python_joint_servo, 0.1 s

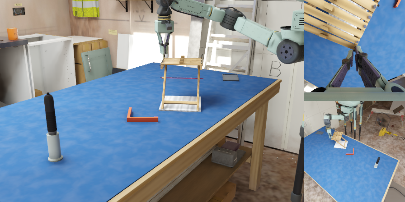R joints 19 108 -80 69 -78 106 -89, 797 171 240, 2 -2 -100, 62 78 0, 5. Torso joints 610. Base. Camera -122 1554 529, 56 -77 -32, -81 -58 -1
arm.servo_j([0.338, 1.878, -1.393, 1.210, -1.365, 1.841, -1.548])
arm.gripper.move(0.005)
torso.move(0.610)
base.move(0.000, 0.000, 0.000)

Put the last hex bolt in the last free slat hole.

arm.servo_j([0.342, 1.873, -1.392, 1.225, -1.367, 1.833, -1.542])
arm.gripper.move(0.000)
